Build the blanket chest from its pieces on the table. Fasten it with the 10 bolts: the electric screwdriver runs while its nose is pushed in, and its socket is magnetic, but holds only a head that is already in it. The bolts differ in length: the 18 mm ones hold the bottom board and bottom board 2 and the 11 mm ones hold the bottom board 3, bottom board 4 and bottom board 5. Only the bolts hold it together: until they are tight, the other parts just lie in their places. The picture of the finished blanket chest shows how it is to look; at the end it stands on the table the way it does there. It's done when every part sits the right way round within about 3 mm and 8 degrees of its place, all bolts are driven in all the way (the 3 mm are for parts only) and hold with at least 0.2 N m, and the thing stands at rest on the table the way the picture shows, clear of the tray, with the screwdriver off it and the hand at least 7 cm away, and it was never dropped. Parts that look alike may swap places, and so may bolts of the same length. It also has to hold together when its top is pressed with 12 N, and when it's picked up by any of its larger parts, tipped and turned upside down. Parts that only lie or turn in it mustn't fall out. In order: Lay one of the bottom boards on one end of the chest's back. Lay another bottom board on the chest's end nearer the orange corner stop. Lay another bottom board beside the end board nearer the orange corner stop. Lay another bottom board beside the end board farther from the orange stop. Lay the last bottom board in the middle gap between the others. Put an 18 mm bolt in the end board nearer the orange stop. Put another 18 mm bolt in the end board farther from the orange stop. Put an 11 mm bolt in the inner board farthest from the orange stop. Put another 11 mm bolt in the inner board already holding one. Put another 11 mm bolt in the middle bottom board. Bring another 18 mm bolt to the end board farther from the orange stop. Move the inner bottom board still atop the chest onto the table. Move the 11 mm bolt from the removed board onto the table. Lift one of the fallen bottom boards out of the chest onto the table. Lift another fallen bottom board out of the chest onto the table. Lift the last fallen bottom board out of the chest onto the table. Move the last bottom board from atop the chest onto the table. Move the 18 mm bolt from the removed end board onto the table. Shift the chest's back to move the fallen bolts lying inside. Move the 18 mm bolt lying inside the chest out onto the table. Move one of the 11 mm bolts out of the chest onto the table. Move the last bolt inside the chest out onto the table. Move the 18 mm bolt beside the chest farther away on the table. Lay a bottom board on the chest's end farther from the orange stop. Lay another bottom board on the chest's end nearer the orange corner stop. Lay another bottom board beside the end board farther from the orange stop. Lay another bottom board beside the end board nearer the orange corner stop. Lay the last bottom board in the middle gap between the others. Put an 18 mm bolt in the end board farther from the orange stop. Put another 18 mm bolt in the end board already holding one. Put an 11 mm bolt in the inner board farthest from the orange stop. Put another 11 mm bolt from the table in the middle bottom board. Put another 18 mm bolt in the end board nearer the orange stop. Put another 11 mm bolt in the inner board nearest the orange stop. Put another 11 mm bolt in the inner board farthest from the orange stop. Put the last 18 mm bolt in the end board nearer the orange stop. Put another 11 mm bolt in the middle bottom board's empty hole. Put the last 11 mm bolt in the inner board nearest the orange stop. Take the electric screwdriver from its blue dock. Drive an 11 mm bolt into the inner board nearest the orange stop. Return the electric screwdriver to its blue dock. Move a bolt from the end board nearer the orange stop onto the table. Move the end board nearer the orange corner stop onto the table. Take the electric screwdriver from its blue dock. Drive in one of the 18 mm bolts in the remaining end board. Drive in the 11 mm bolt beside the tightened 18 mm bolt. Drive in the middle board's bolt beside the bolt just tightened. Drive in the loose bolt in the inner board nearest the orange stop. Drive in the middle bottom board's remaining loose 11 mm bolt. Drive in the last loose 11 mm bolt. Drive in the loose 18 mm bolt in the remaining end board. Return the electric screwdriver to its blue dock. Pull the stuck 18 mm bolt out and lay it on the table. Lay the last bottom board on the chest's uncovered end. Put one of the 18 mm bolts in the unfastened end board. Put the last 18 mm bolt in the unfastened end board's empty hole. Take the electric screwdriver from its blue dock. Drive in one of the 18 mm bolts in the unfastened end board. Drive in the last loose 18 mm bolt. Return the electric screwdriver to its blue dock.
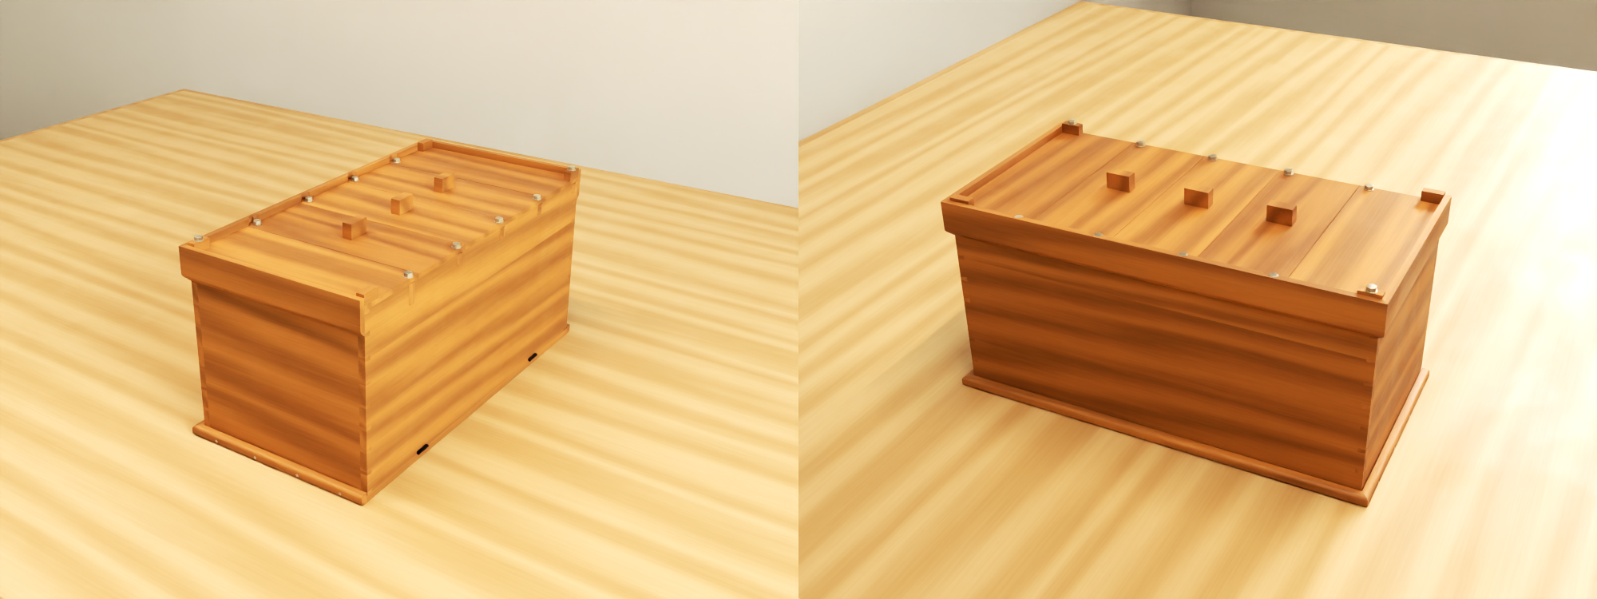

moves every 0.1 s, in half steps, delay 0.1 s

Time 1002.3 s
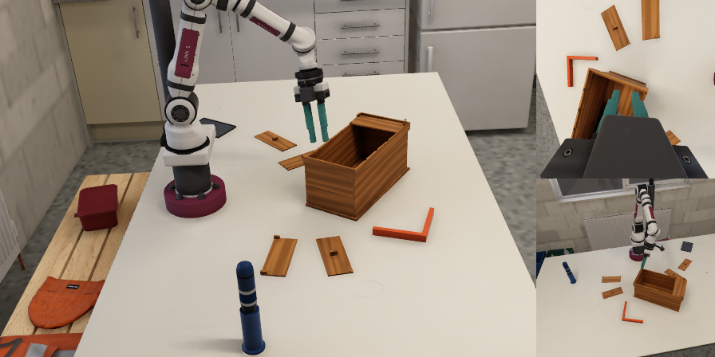C529 R520695642510596473409520536022

R556492605516506497500
R552494605516506497500
R552496603518506499500
R556498601518506501500
R556500601516508503500
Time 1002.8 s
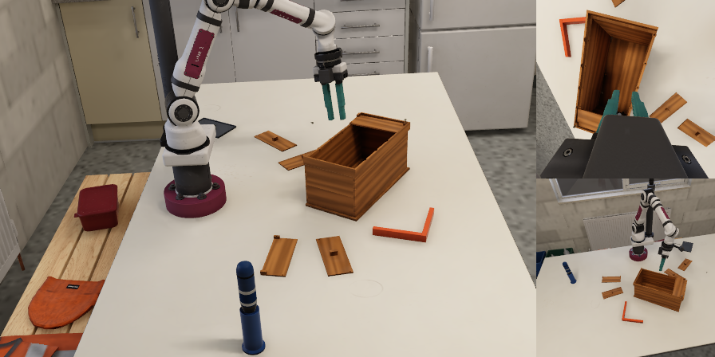C529 R534693668509598485411515543022

R554502603516508503500
R551510599516510505500
R547518596514510507500
R538524580512508507500
R527526561510506505500
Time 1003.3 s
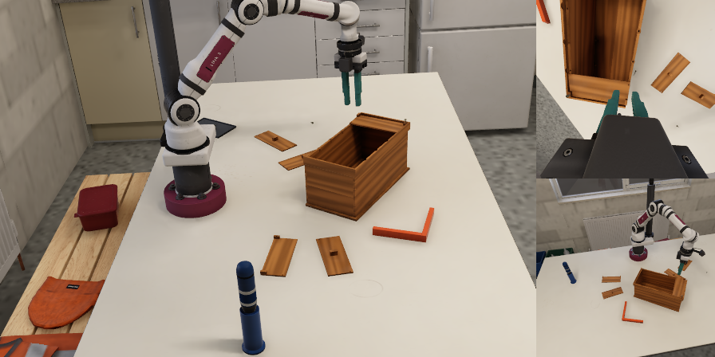C529 R547695693502600495415504552022

R518524537508504504500
R509520518
R504514506
hold
hold
